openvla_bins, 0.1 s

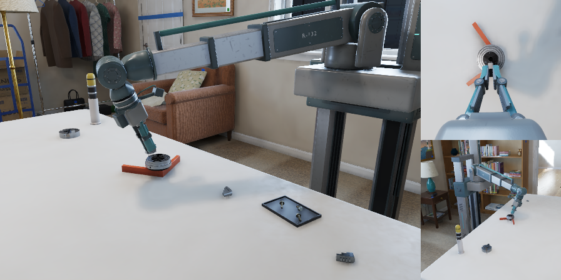R -173 14 964, 31 79 52, 62 24 -74, 7. Base. Camera 405, 0 -95 -31

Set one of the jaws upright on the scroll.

128 129 129 128 128 129 1 128 128 128
